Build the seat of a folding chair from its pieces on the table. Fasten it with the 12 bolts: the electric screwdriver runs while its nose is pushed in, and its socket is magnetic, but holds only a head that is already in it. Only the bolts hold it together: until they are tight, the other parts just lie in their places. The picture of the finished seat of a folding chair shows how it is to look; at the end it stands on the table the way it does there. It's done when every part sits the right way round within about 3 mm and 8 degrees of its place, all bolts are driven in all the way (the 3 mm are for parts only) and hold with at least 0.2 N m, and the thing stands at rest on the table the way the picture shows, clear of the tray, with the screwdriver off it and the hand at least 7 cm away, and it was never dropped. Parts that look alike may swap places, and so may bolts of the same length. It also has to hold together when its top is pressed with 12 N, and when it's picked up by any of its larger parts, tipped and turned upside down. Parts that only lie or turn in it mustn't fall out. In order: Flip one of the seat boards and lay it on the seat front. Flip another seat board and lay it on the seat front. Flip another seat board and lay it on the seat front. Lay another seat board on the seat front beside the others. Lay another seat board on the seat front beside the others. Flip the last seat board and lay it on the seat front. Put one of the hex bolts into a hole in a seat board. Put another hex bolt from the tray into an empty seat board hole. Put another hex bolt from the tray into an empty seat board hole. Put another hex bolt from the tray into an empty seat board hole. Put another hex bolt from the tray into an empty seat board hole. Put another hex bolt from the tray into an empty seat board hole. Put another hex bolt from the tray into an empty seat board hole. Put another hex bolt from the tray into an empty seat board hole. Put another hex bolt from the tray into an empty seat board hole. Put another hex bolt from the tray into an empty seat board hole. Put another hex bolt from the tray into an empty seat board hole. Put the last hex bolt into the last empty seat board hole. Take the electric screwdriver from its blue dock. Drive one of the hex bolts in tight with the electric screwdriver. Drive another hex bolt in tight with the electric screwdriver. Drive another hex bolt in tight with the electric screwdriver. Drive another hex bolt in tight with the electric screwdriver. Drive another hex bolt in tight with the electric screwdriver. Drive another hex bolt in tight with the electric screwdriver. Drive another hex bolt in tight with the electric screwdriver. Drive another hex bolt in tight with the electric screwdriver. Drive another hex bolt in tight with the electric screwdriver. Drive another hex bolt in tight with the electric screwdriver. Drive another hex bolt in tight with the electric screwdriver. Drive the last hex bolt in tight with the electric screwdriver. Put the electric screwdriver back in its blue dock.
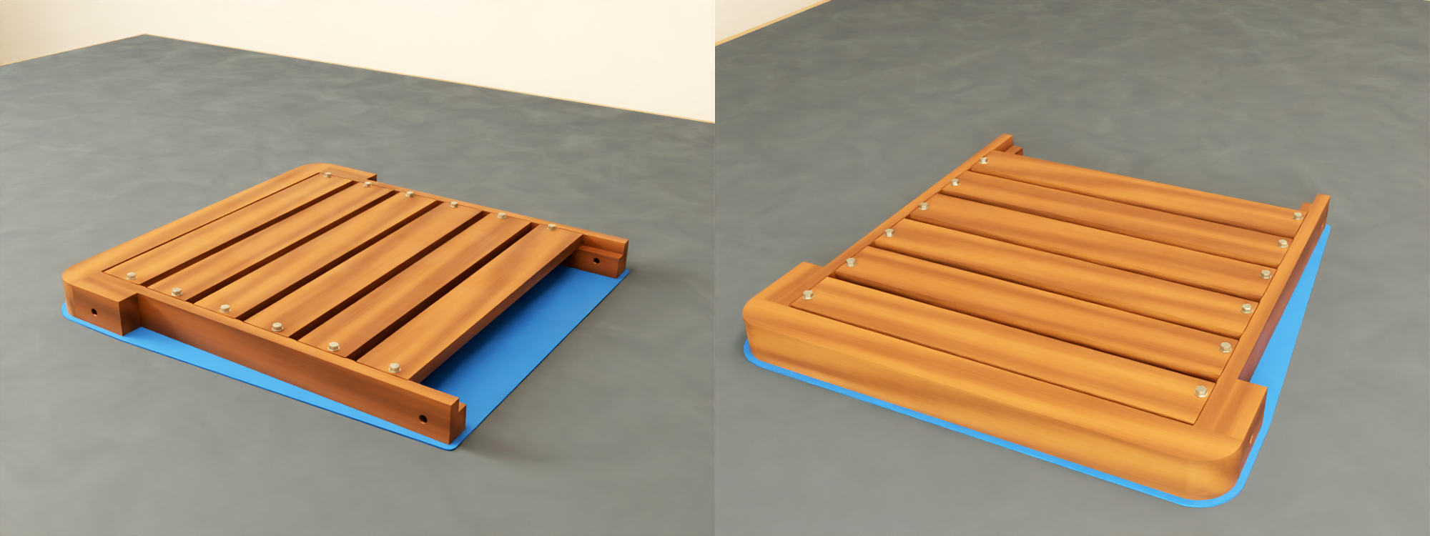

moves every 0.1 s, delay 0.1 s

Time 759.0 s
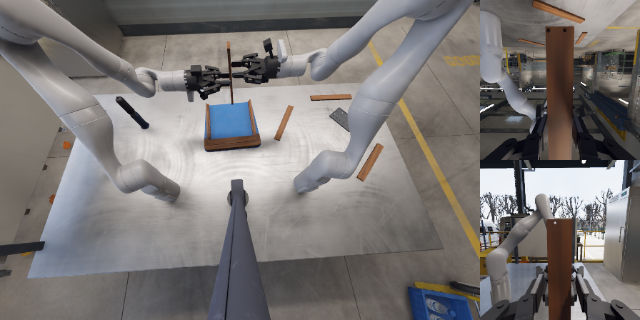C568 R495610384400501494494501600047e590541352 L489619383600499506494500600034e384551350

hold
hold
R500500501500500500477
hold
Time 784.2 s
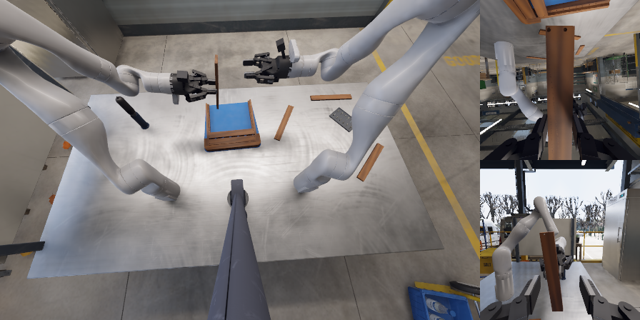C568 R507610385400500494494500600057e598542352 L480623380600507504497494600035e378551346

L524491509496498494500
L511496506498498497500
hold
hold
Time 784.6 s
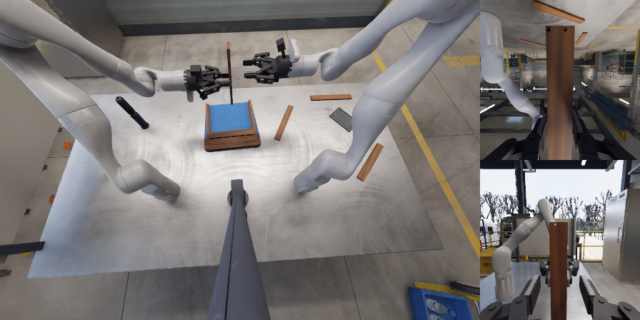C568 R507610385400500494494500600057e598542352 L489619384600500506494500600035e380553350

hold
hold
hold
L500500500
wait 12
R497500500
R494500499500501500490
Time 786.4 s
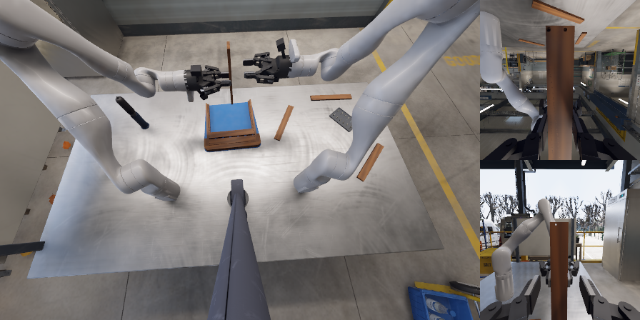C568 R507610385400500494494500600057e598542352 L488619384600500506494500600035e380553350

R487500498
R480500498500501499500
R478500498
R481499498
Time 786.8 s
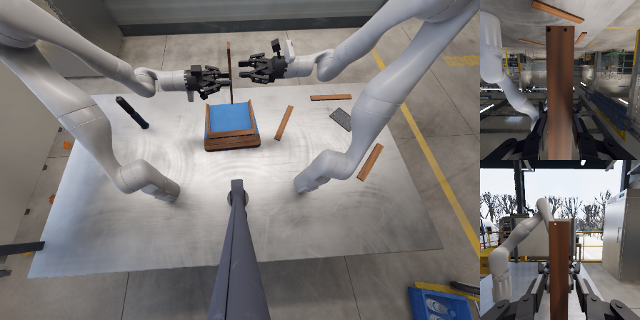C568 R500610384400501495495500600047e594542352 L489619384600500506494500600035e380553350

R487499499
R491499499
hold
R499500499
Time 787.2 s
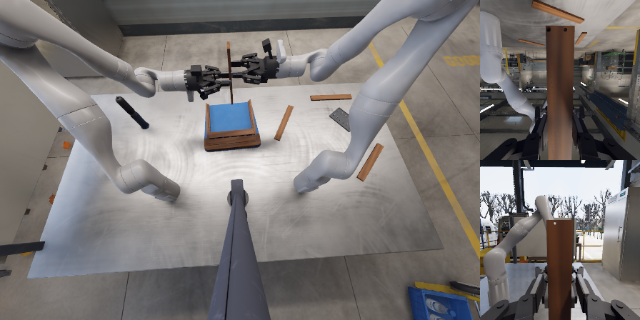C568 R495610384400501495495500600047e592541353 L488619384600500506494500600035e380553350

hold
hold
R500500501500500500477
hold
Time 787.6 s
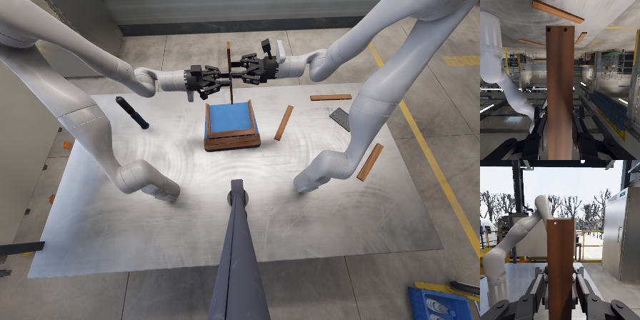C568 R495610384400501495495500600047e592541353 L488619384600500506494500600035e380553350

hold
hold
hold
hold
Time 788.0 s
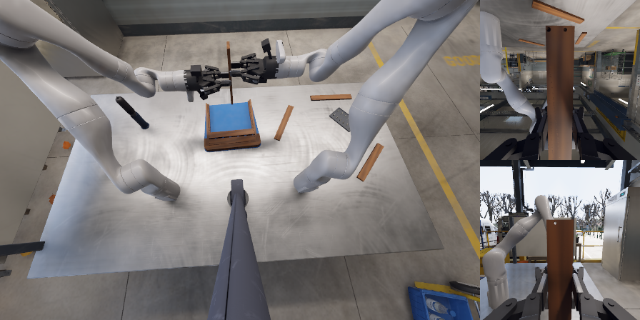C568 R495610384400501495495500600034e592541353 L488619384600500506494500600035e380553350

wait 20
L500500500500500500518
hold
hold
hold
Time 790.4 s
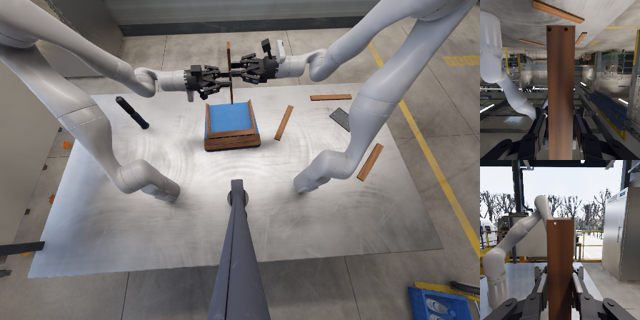C568 R495610384400501495495500600034e592541353 L489619384600500506494500600053e380553350

R499502499500500499500 L497500500
R498508499500500495500 L491500500
R495517498500499489500 L480500499500500501500
R493529498501499482500 L466500497500500503500
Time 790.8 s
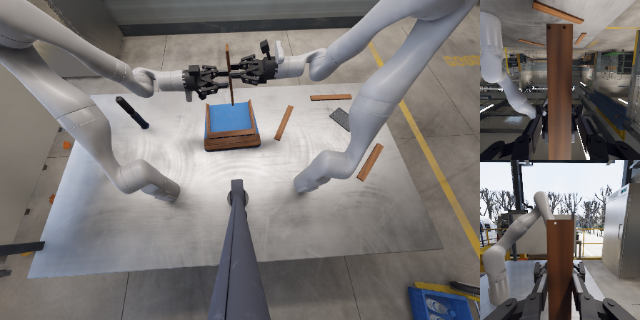C568 R494613384401509494495501600034e591540351 L484619383600500506494500600053e378552348

R491537497501499476500 L455500496500500507500
R491542496501498472500 L449499495499500513500
R492542496501498471500 L448498494499501516500
R493541497501499473500e469491480 L449499494499501517500
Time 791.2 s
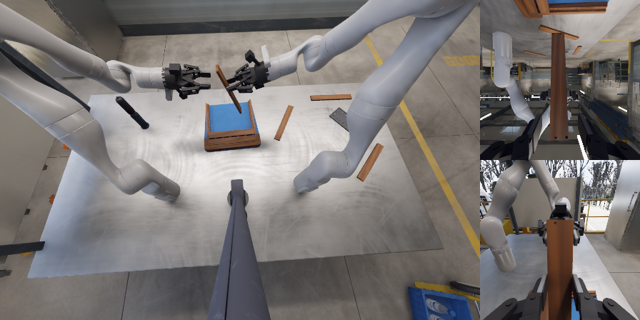C568 R490631382411544491492503600034e582536343 L464619381598516507493500600053e378542331

R492538497502499475500e463493482 L452500494499501517500
R492535497502499476500e463496486 L456500494499501517500
R493534498501499477500e463499489 L459501494499501516500
R493533498501498478500e461503493 L461501494499500515500
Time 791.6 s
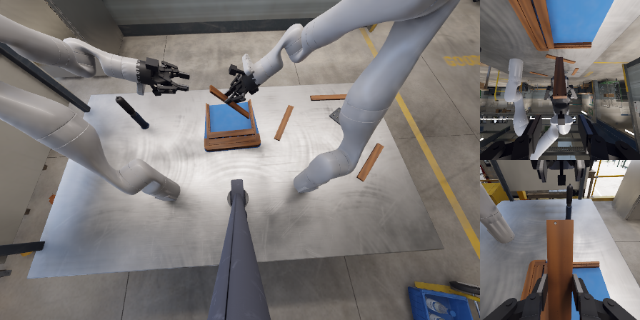C568 R487644381428569491491504600034e570534339 L447619379593537506493500600053e383536320

R493533497501498479500e458506494 L460500494499500515500
R492532496501498479500e454509493 L460499494499501515500
R492534496500498477500e446514493 L459500495499501515500
R492537496500498476500e438520492 L458501495499501515500
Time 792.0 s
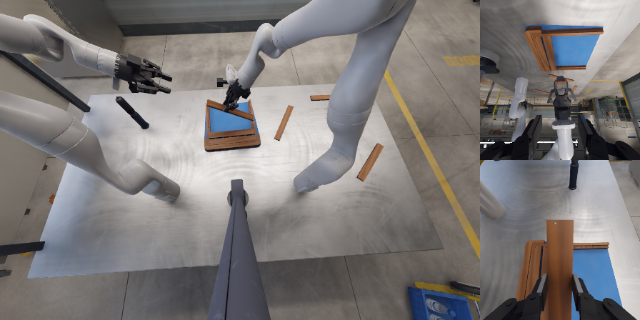C568 R484658380452587489490506599034e553537337 L430619376583556506493500600053e389532312

R492540496500498474500e430528490 L462501496499501514500
R492542495500497473500e426538490 L471500497499500511500
R492541495500497474500 L482499498499500507500
R495540496500498478500 L491500499
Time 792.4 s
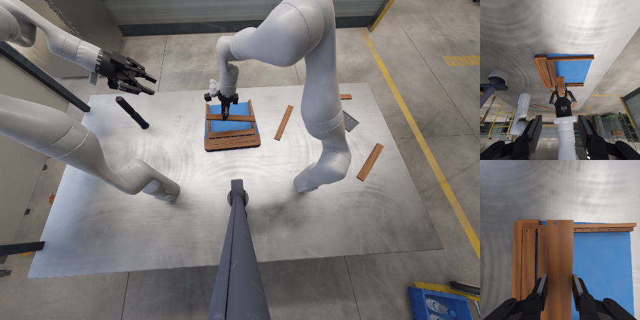C568 R479676379492599488490511599034e519552333 L416619374572570505493500600053e392530308

R497534498500498484500 L498500500
R498523498499499492500
R499512499
R500504500500500500500
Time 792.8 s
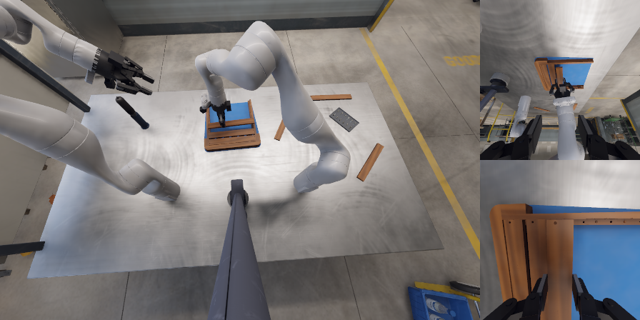C568 R478687378507599488490513599034e508563334 L415619374571570505494500600053e392530308

hold
R500500499
hold
hold
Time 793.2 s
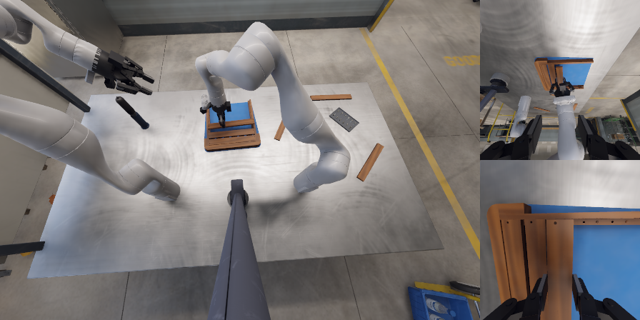C568 R478687378507599488490513599034e508563334 L415619374571570504494500600053e392530308

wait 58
R500503500
R500506501
R500510500
R500510500
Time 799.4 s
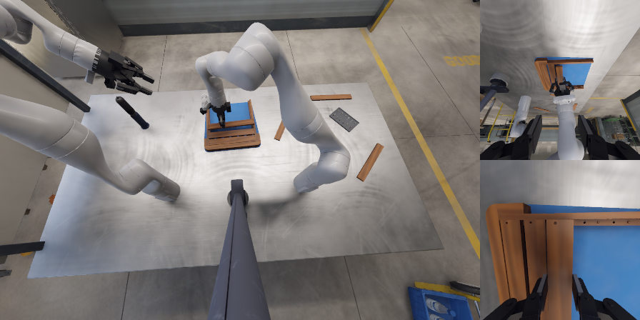C568 R478689378507599488490513599034e507564334 L415619374571570504494500600053e392530308

R499507499499500500500
R498503500
R498501501500500501500
R500502500500500502500
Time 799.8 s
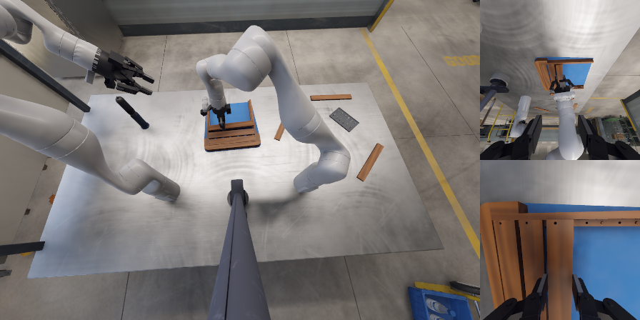C568 R478691378507599487490514599034e506565335 L415619374571570504494500600053e392530308

R500501500500500503500
R500501500
R500501500500500502500
R500502500
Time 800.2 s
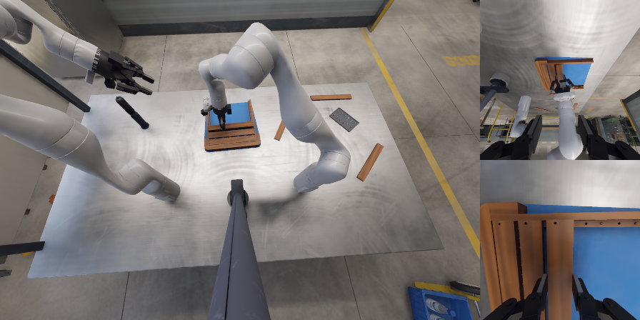C568 R478692378503599487490513599034e508564336 L415619374571570504494500600053e392530308

R501502500e498502499
R501502500
hold
hold
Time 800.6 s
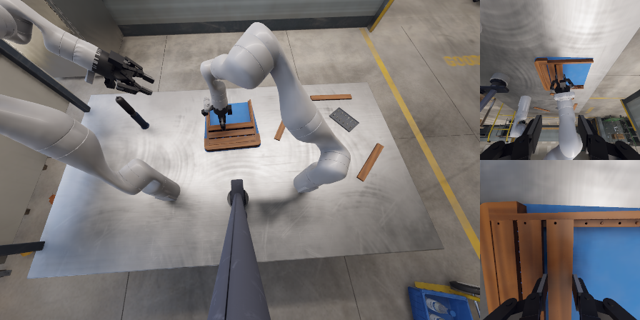C568 R478693378502599487489513599034e508564336 L415619374571570504494500600053e392530308

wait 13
R500501500
hold
hold
R500500499500501500500
hold
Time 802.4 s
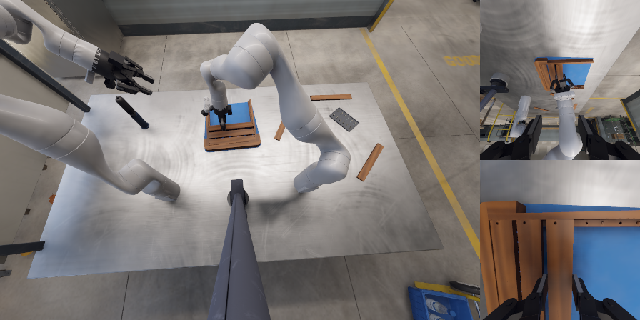C568 R478693378502599487489513599034e507564336 L415619374571570504494500600053e392530308

hold
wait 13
R500500501
hold
hold
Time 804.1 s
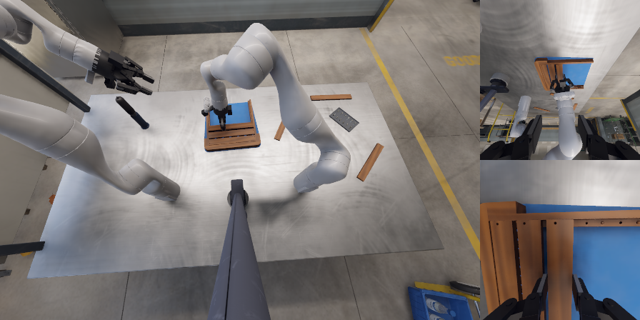C568 R478693378502599487490513599034e507564336 L415619374571570504494500600053e392530308

hold
R500500500500500500500
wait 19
R500500500500500500514
R500500500500500500508
hold
hold
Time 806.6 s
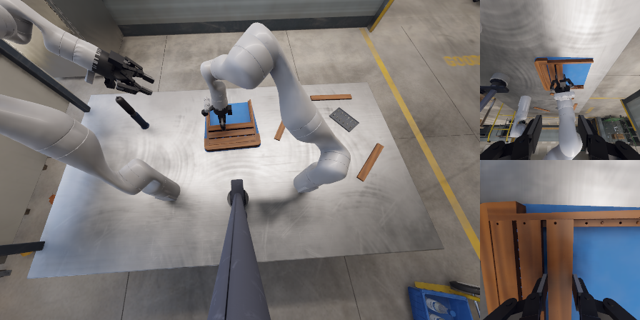C568 R478693378502599487490513599047e507564336 L415619374571570504494500600053e392530308

hold
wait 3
R500499500
R500495500
R501489500
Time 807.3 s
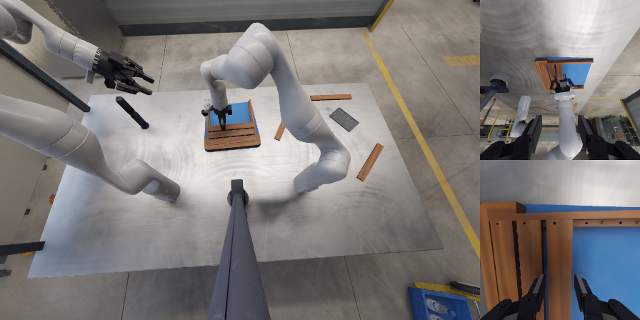C568 R478693378502599487490513599042e508564336 L415619374571570504494500600053e392530308

R505481500500498500500
R511476499500496500510
R524478500501492501500
R537484501501487501500e525476495
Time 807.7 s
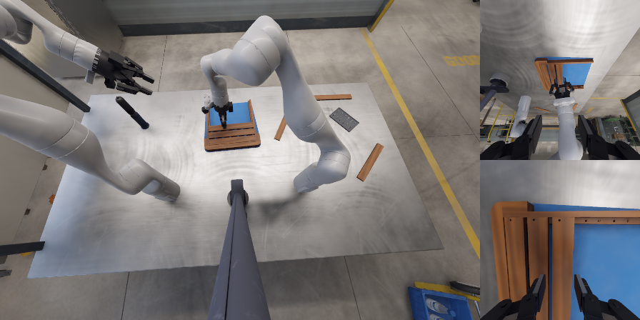C568 R481684378502599488486513598042e514557334 L415619374571570504494500600053e392530308

R547489502502484502500
R551490502502482502500
R554492501502482502500
R554493501502482502500e534479500
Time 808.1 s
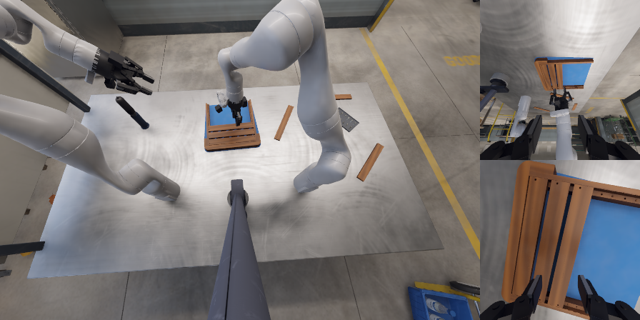C568 R499680379502600491465510593052e524549334 L415619374571570504494500600053e392530308

R552496502502482502500
R550499502502482501500
R550504502502482501500e535488509
R552507502502482500500e541490515
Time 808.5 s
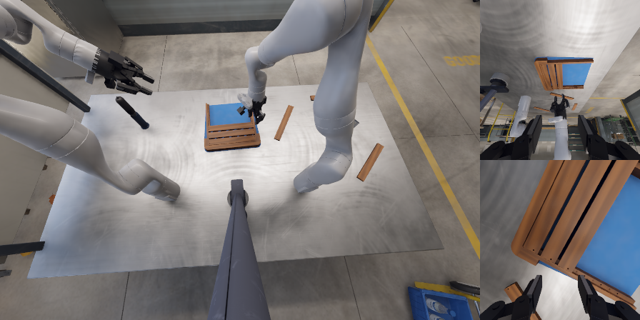C568 R524679379501600495438505578052e543540336 L415619374571570505494500600053e392530308

R553510502502482500500e545492518
R550510503502482501500e546495517
R548510503502483501500e545497516
R546508504502484501500
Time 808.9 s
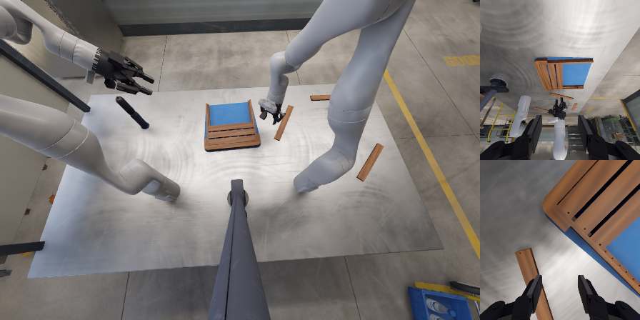C568 R546683381501600498419502559052e562537343 L415619374571570505494500600053e392530308

R539507502502486501500
R530506501501491500500
R518503500501495500500
R508501500500498500500
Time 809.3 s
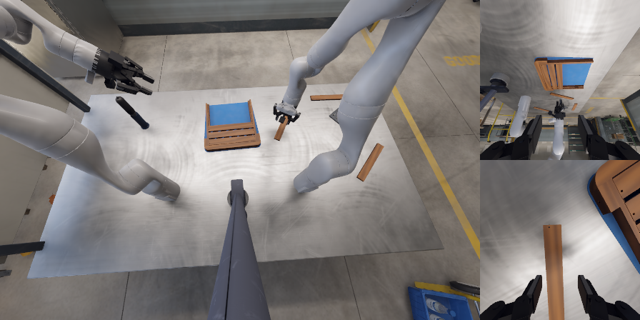C568 R560686381500600500410500544052e571537345 L415619374571570505494500600053e392530308

hold
hold
hold
hold
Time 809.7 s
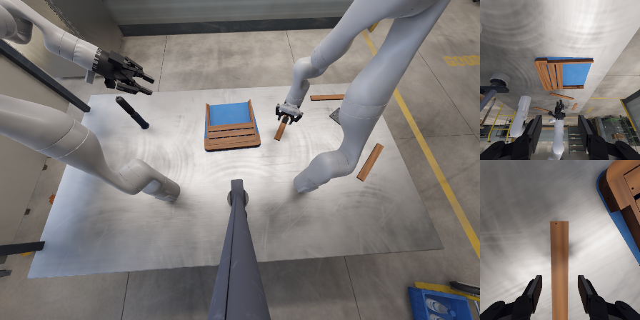C568 R562686381500600500410500543052e572537346 L415619374571570504494500600053e392530308

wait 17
R500502500
R500507499
R500512498
R500518498
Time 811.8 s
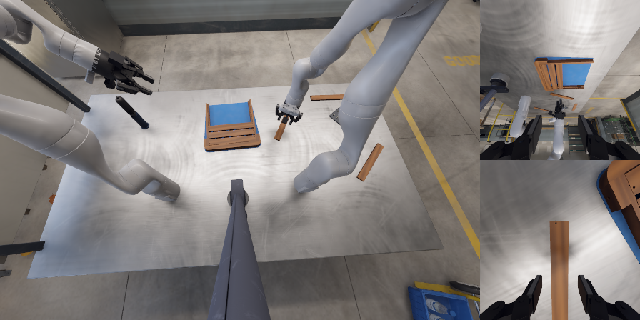C568 R562688381500600500410500543052e572538348 L415619374571570504494500600053e392530308

R500522498
R500521499500499499500
R499515500
R499508500501500500500
